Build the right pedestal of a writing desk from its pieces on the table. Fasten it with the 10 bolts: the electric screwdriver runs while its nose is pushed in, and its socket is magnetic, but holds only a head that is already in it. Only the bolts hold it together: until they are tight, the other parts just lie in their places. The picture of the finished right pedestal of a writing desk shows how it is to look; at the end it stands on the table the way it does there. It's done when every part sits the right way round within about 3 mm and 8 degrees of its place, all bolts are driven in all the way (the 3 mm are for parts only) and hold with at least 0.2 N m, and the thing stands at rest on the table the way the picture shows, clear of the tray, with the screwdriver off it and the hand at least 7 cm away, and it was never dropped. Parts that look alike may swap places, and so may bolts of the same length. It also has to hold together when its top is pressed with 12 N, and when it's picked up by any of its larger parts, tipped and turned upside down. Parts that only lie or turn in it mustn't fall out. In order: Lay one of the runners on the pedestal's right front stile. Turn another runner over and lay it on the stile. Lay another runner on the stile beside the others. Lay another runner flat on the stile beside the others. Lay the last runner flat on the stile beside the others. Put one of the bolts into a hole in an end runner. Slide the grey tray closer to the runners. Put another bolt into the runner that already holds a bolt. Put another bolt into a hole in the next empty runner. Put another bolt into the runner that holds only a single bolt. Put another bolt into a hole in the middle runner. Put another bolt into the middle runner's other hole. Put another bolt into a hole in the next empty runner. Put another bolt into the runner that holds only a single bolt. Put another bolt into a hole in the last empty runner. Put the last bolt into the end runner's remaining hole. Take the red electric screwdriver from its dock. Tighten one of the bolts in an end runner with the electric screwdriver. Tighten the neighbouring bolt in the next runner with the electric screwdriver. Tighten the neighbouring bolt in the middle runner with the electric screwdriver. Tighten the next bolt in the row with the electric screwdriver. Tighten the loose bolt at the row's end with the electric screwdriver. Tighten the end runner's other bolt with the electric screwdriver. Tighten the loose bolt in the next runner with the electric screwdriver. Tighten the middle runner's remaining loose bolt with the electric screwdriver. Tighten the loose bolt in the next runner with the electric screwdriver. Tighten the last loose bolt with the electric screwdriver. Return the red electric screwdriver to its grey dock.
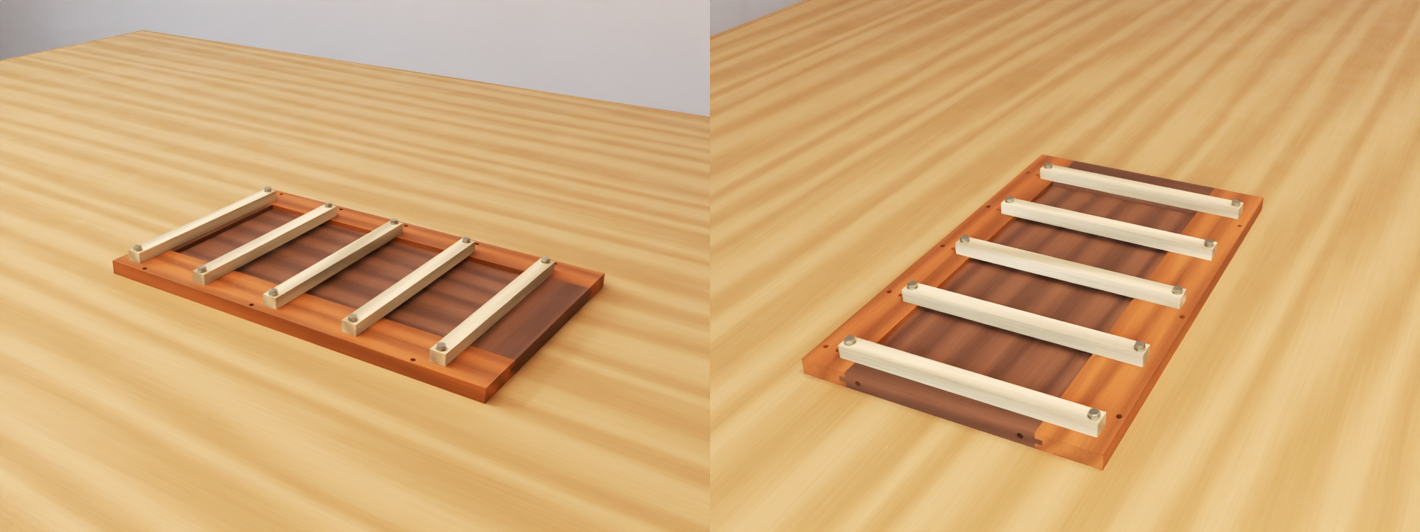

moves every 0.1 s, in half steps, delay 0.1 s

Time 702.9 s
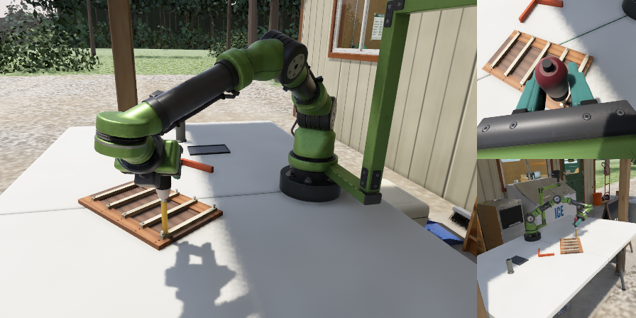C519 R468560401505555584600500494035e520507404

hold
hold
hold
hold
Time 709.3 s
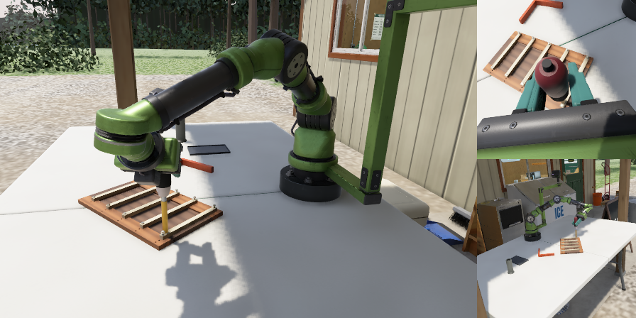C519 R468559402505554584600500494035e520506405

R500512500
R500514500
hold
hold
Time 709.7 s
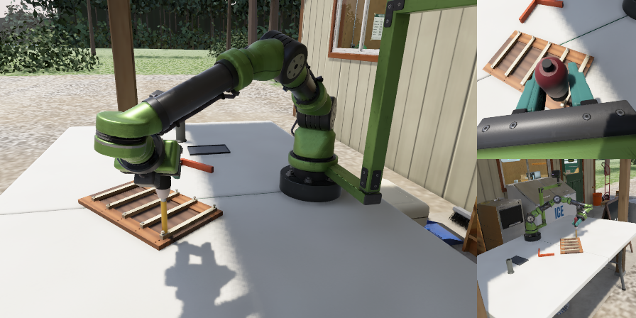C519 R468560402505554584600500494035e520507404

hold
hold
hold
hold
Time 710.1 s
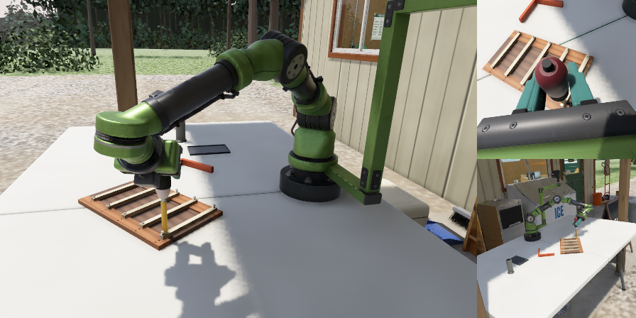C519 R468560402505554584600500494035e520507404

hold
hold
hold
hold
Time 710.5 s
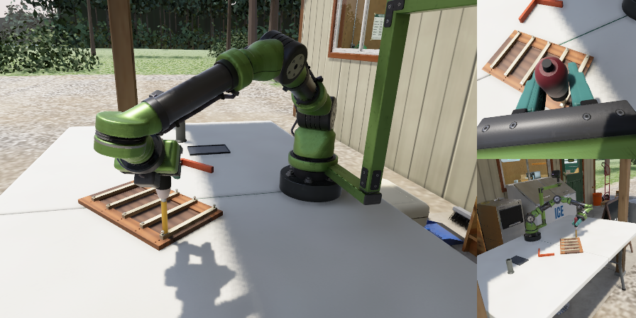C519 R468560402505554584600500494035e520507404

hold
hold
hold
hold
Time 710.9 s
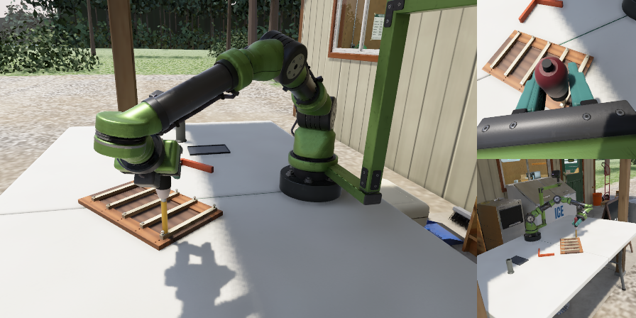C519 R468560402505554584600500494035e520507404

hold
hold
hold
hold
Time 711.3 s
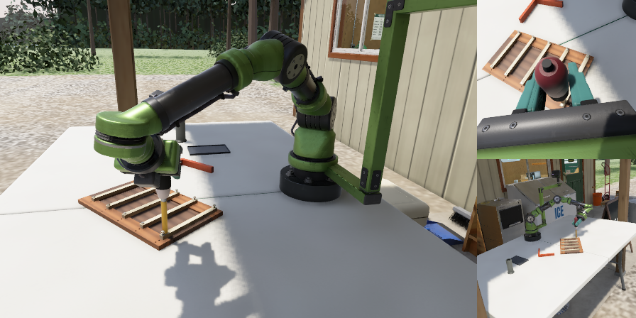C519 R468560402505554584600500494035e520507404

hold
hold
hold
hold
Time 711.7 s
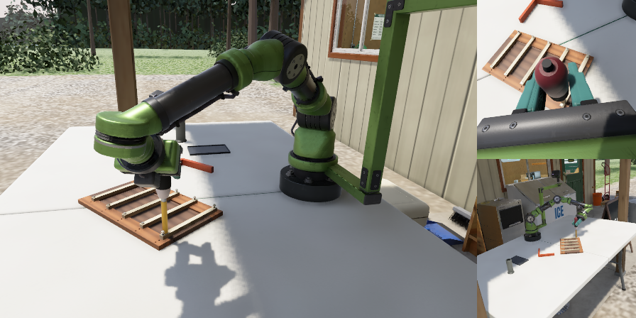C519 R468560402505554584600500494035e520507404

hold
hold
hold
hold
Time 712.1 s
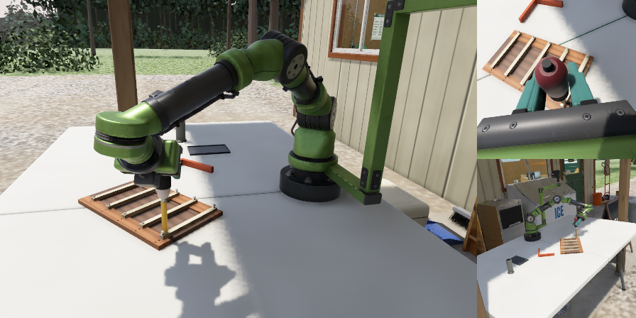C519 R468560402505554584600500494035e520507404

hold
hold
hold
hold
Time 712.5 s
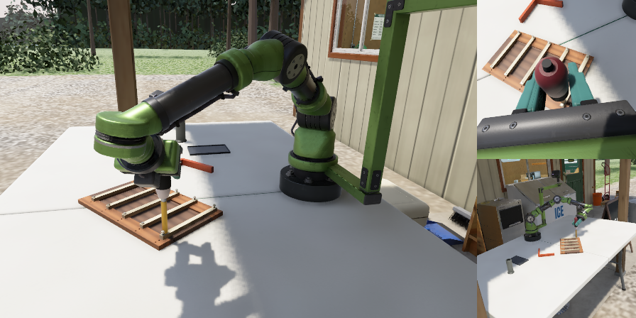C519 R468560402505554584600500494035e520507404

hold
hold
hold
hold
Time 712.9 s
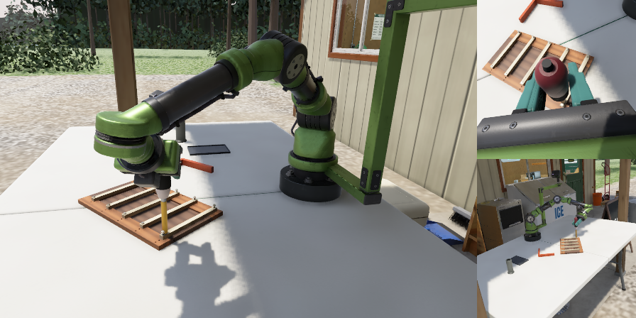C519 R468560402505554584600500494035e520507404

hold
hold
hold
hold
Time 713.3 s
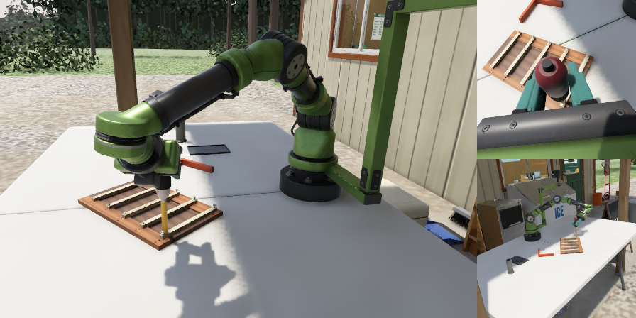C519 R468560402505554584600500494035e520507404

hold
R500504502
R500498502
R500492502
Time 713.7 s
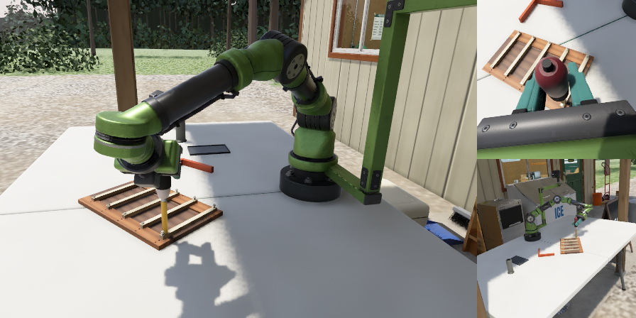C519 R468560402505554584600500494035e520507404

hold
R500502502
R500508500
R500512500
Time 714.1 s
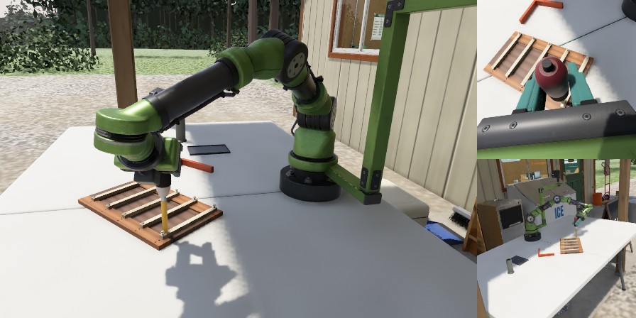C519 R468559402505554584600500494035e520506405

R500510500
R500508502
hold
hold
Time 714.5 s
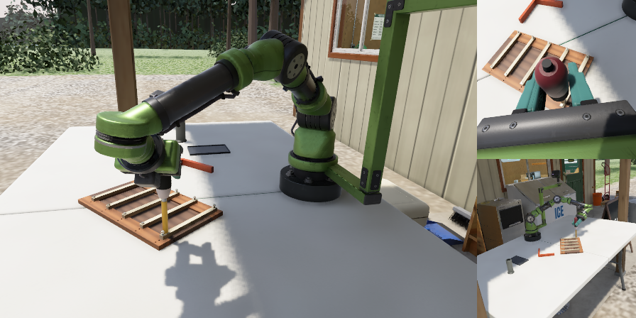C519 R468560402505554584600500494035e520507404

hold
hold
hold
hold
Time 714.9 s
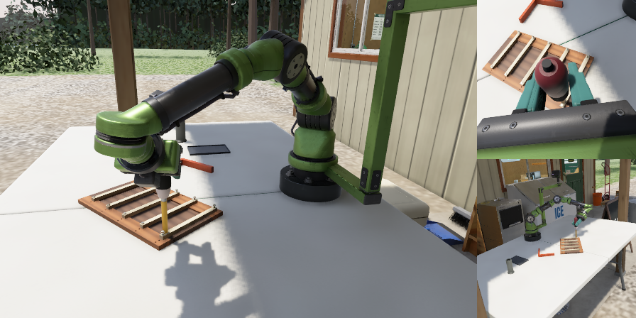C519 R468560402505554584600500494035e520507405

hold
hold
hold
hold
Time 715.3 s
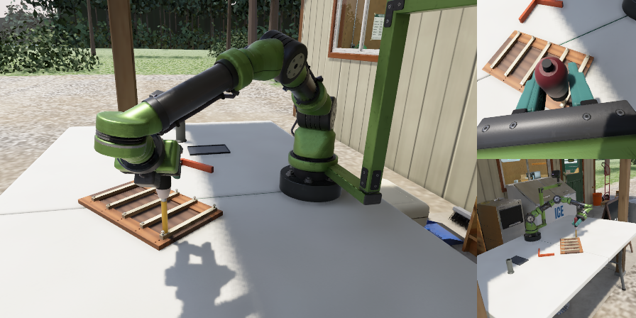C519 R468560402505554584600500494035e520507405

hold
hold
hold
hold
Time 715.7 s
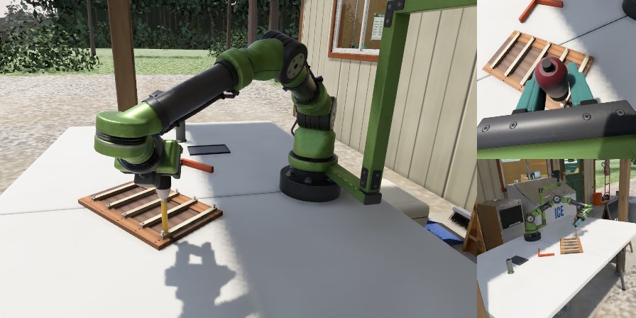C519 R468560402505554584600500494035e520507405

hold
hold
hold
hold
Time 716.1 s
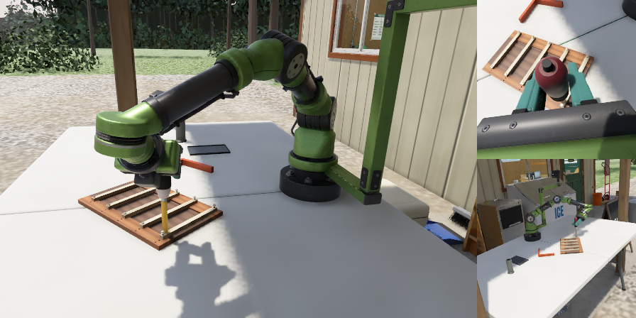C519 R468560402505554584600500494035e520507405

hold
hold
hold
hold
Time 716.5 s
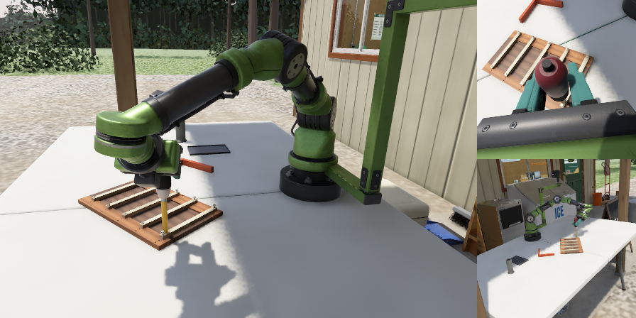C519 R468560402505554584600500494035e520507405

hold
hold
hold
hold
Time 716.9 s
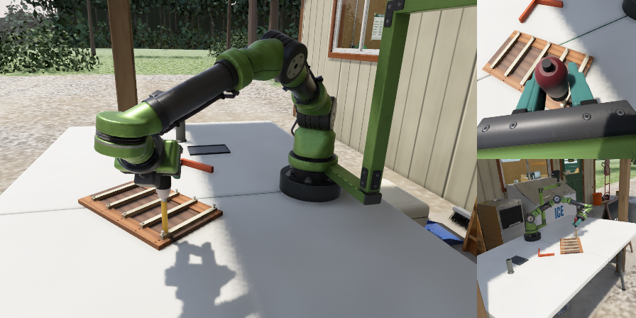C519 R468560402505554584600500494035e520507405

hold
hold
hold
hold
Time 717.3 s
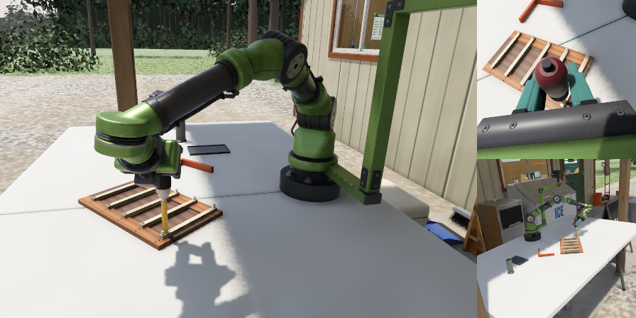C519 R468560402505554584600500494035e520507405

hold
hold
hold
hold
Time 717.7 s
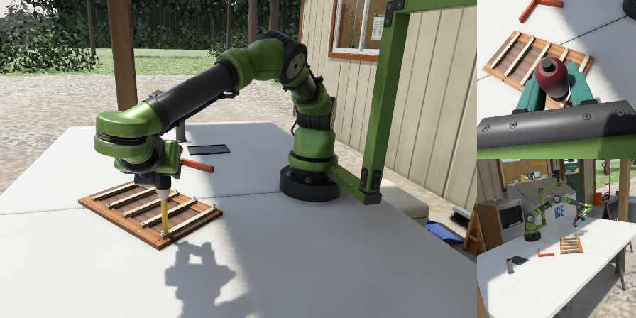C519 R468560402505554584600500494035e520507405

hold
hold
hold
hold
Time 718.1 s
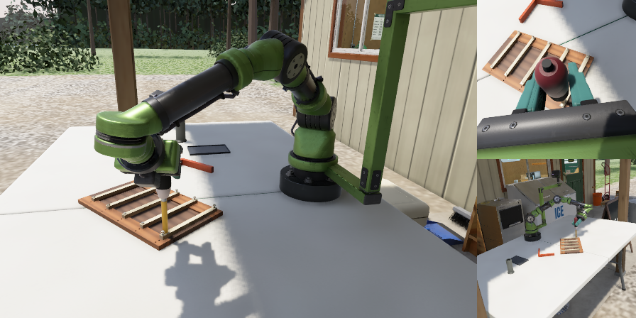C519 R468560402505554584600500494035e520507405

hold
hold
hold
hold
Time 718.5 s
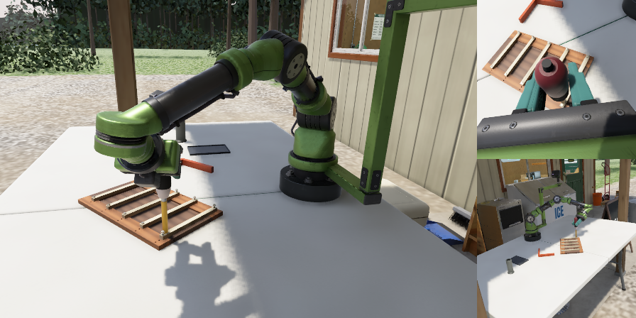C519 R468560402505554584600500494035e520507405

hold
hold
hold
hold
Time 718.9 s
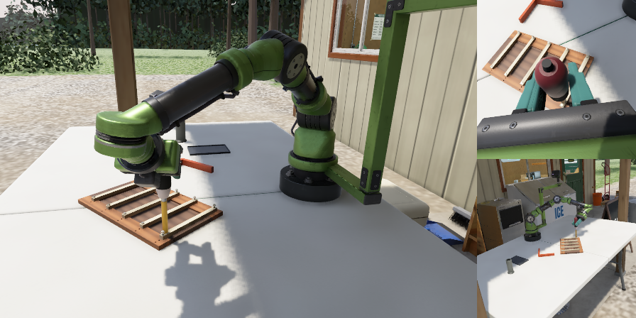C519 R468560402505554584600500494035e520507405

hold
hold
hold
hold
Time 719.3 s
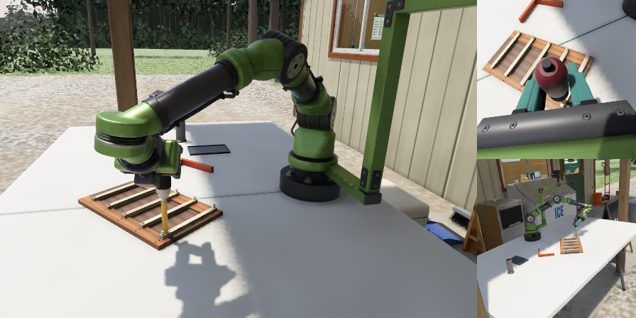C519 R468560402505554584600500494035e520507405

hold
hold
hold
hold
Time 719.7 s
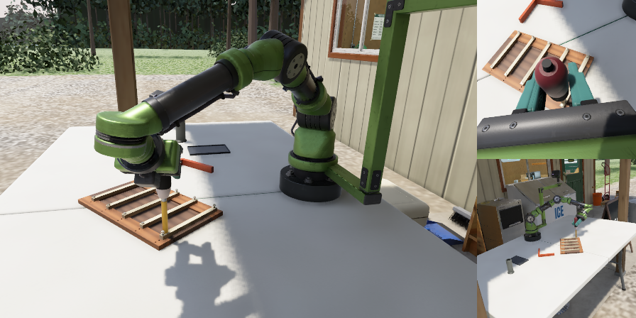C519 R468560402505554584600500494035e520507405

hold
hold
hold
hold
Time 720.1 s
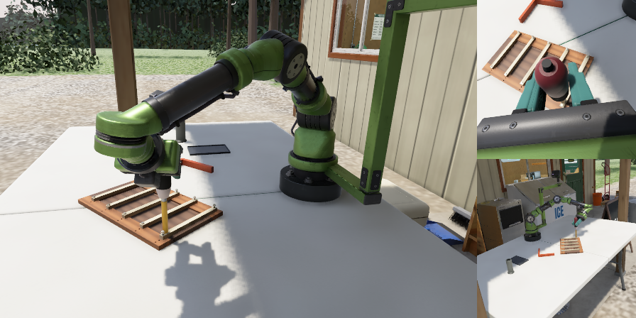C519 R468560402505554584600500494035e520507405

hold
hold
hold
hold
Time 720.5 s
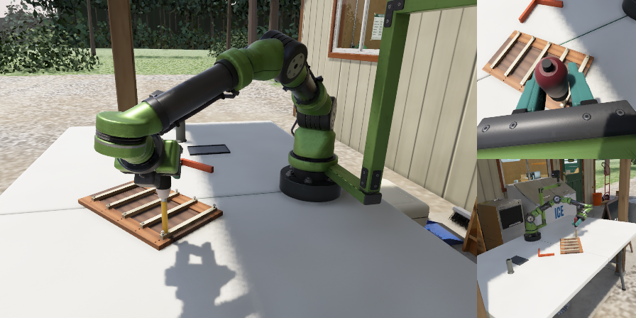C519 R468560402505554584600500494035e520507405

hold
hold
hold
hold
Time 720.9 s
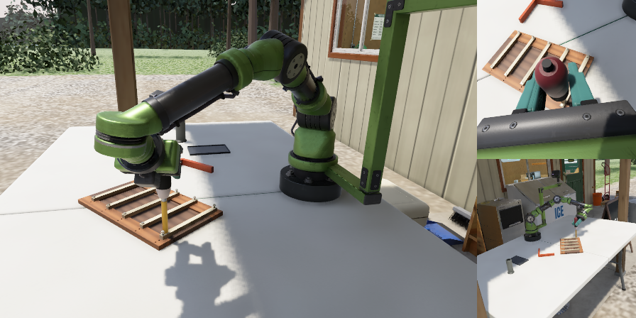C519 R468560402505554584600500494035e520507405

hold
hold
hold
hold
